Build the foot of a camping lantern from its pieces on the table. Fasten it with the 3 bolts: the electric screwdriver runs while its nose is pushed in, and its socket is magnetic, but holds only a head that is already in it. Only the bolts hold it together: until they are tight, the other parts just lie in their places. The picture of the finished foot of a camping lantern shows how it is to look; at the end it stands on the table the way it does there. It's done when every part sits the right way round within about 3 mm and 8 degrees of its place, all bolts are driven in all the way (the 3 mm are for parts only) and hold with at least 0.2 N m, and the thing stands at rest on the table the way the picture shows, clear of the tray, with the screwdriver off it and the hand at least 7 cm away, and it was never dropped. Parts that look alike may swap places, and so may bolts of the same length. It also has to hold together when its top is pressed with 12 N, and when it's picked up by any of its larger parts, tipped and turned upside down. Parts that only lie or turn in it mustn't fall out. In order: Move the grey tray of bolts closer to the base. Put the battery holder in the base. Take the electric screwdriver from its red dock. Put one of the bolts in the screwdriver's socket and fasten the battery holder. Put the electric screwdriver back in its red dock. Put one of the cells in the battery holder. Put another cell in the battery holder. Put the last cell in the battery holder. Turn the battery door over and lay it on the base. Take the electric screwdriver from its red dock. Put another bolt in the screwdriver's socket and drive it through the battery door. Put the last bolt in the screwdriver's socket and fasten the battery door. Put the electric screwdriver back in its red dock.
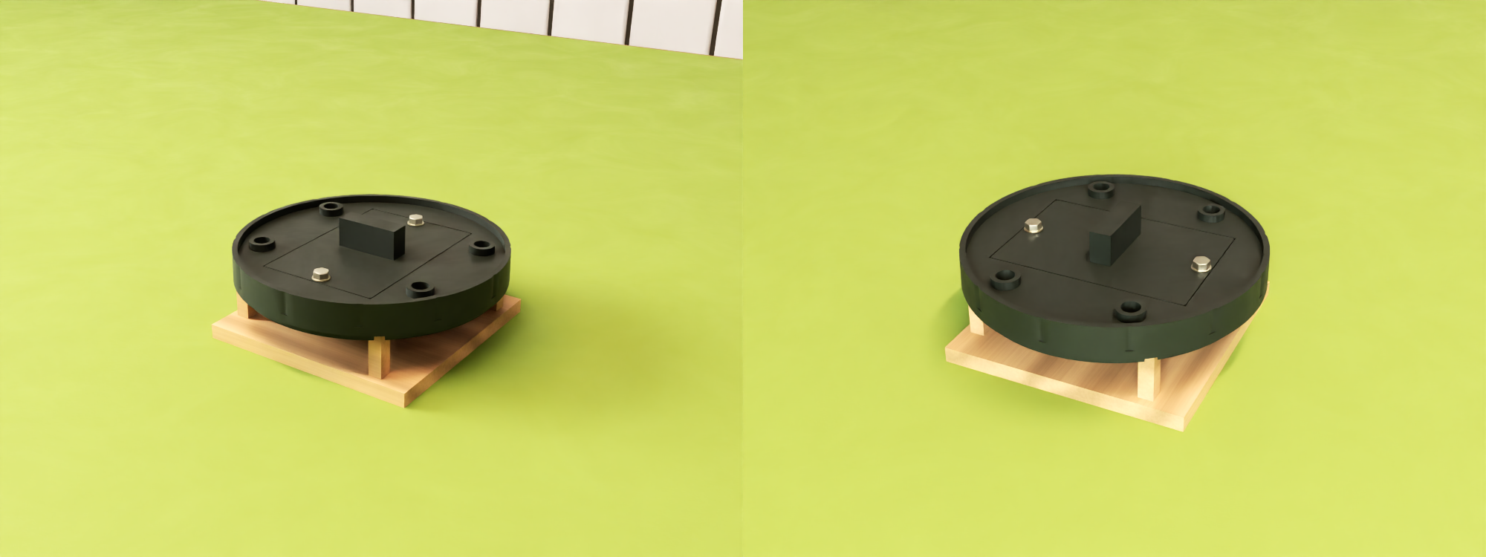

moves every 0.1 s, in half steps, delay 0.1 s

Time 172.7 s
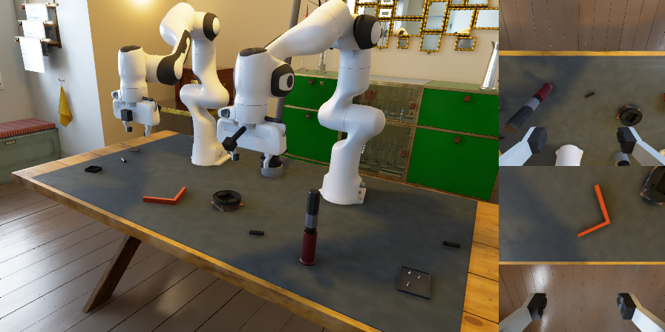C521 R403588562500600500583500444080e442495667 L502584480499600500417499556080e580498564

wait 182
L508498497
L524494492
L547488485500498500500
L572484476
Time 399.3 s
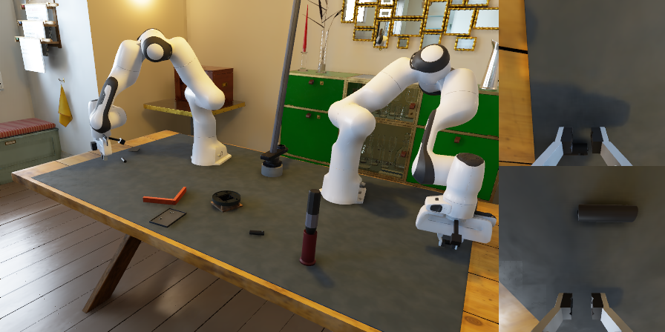C521 R325653671501600500556499417020e399516658 L656653487499600500409500542020e665529576

L486498485
L494498494
hold
L500500500
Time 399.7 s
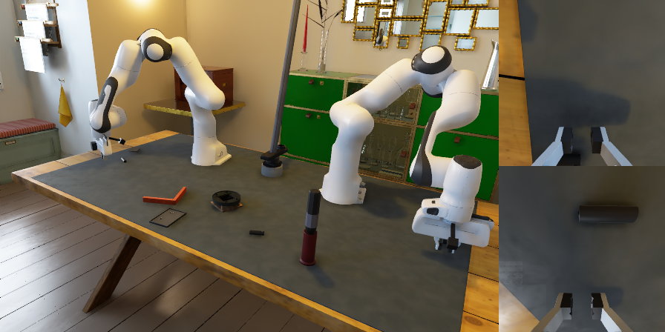C521 R325653671501600500556499417020e399516658 L653653484499600500409500542020e665529575

L500500500
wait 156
L500494500
L500482500
L500464500
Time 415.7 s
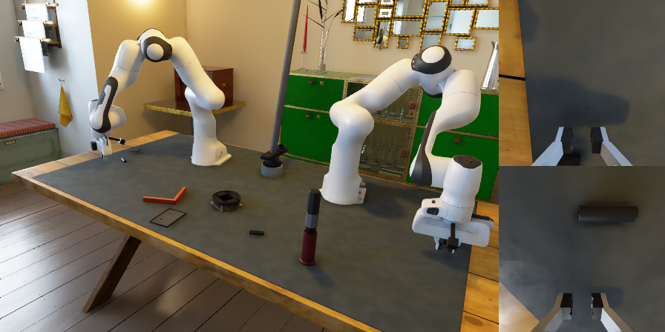C521 R325653671501600500556499417020e399516658 L653652484499600500409500542020e665528575

L500440500
L498426501
L500426500
L501442502
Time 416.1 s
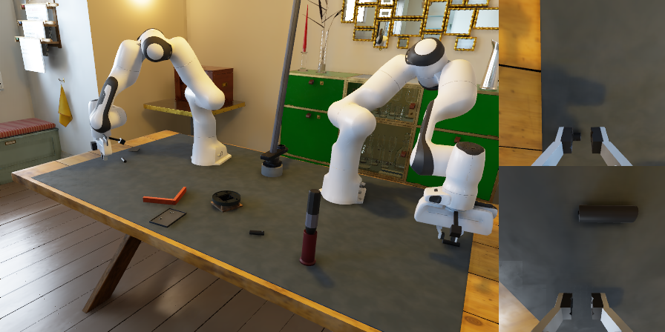C521 R325653671501600500556499417020e399516658 L653639484500600499409500542020e659520581

L500462500
L500480500
L500492500
hold
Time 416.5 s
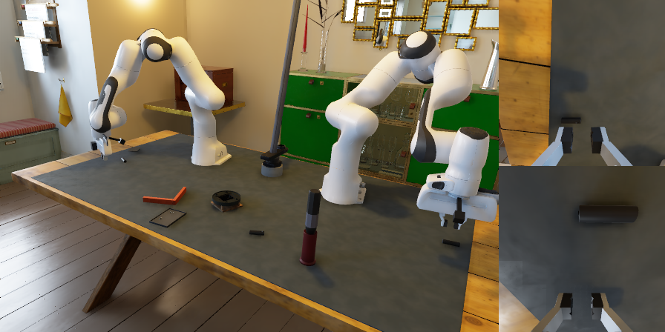C521 R325653671501600500556499417020e399516658 L653632484500600500409500542020e657518584

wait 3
L502498499
L503492498
L507482496497500499500
L512470493493498497500e483482511
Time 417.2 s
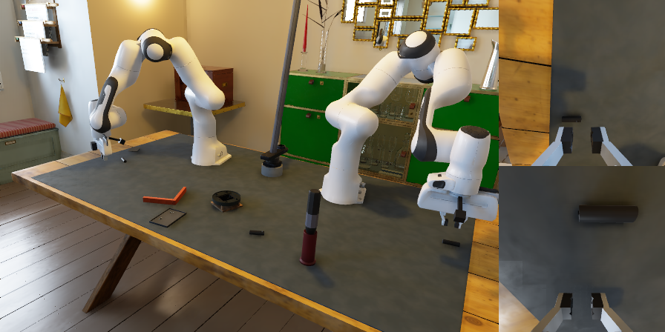C521 R325653671501600500556499417020e399516658 L654630484500600499409500542020e656517585

L518456491491498496500
L521444489491498496500e471472521
L524436490490496495500
L524430490489496493500e456466523
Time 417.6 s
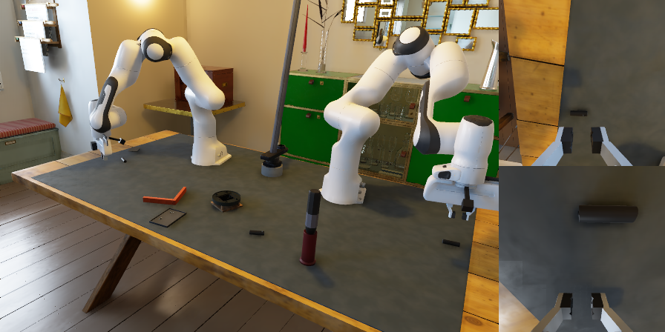C521 R325653671501600500556499417020e399516658 L657621482502600493409505540020e650512589

L525426491487498491500e448462523
L521424492489498490500e442462520
L520426494491498489500e437462516
L516432495493500488500e432462508
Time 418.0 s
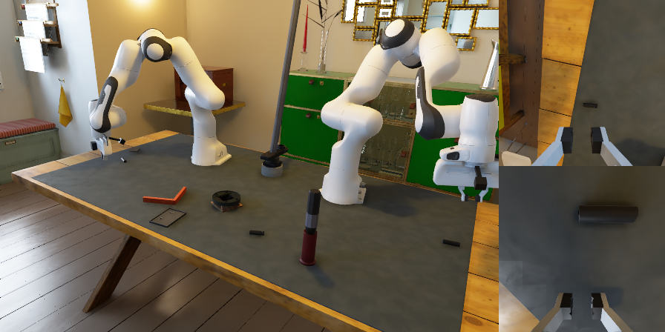C521 R325653671501600500556499417020e399516658 L662605480509598485408514538020e638504594

L511442495495500489500e429464500
L505454497496500490500e427468489
L502468496499502491500e426470480
L497486495504502491500e430476468
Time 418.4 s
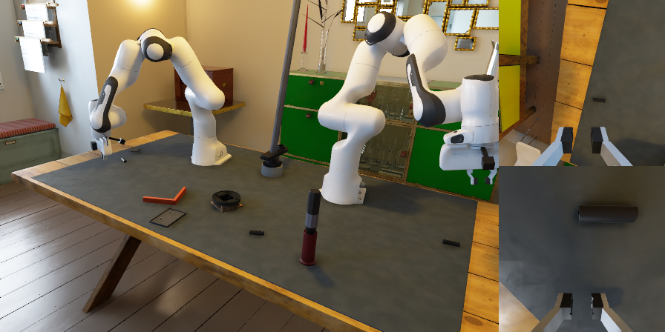C521 R325653671501600499556499417020e399516658 L664593480517597481410523537020e623497592

L495504496506502491500e436480458
L493520497507502496500e443486451
L492536498509502499500e454492446
L490550499510502501500e465498441
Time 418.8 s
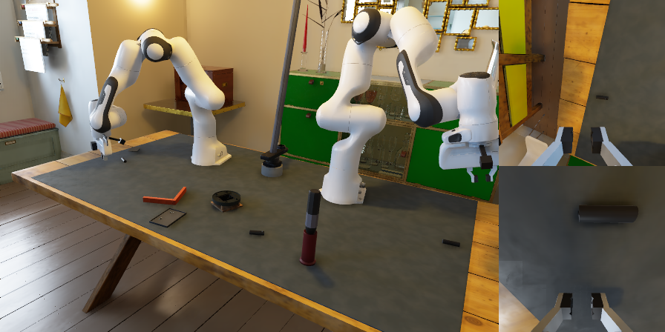C521 R325653671501600500556499417020e399516658 L663595479521597485412525540020e611494582

L488562503511502503500
L487568506511502507500
L486570509509500511500
L485570510507500512500
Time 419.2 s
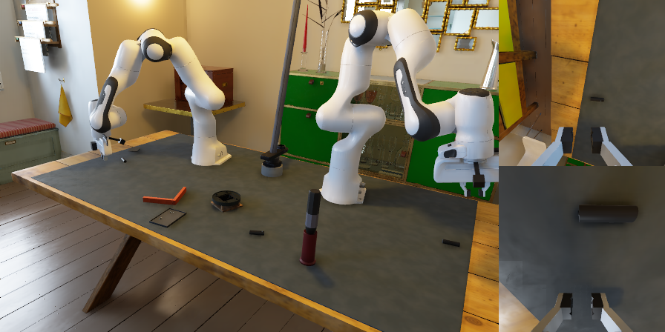C521 R325653671501600500556499417020e399516658 L660610480516599493411517543020e608495570

L484568512506500510500e505512452
L481564512506500510500
L482564513506498513500e523514465
L480560513506498513500
